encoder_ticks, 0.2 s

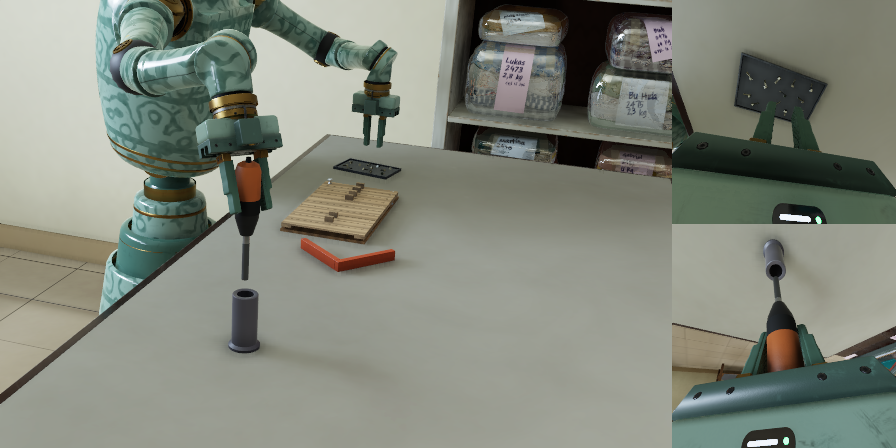R joints 64 69 -24 49 81 -94 41, 490 -765 232, 32 -32 -89, 70 71 0, 37. L joints 54 48 -56 112 104 -121 -2, 444 243 76, 0 0 -100, 99 -11 0, 24. Torso joints 289. Base. Camera 902 -1881 643, -23 91 -34, 96 27 6
2778,2830,1776,2601,2965,976,2512,37,2666,2595,1408,3320,3228,675,2028,24,289,0,0,2048

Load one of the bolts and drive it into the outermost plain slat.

2776,2832,1777,2605,2966,975,2514,0,2677,2598,1394,3316,3226,688,2204,24,289,0,0,2048
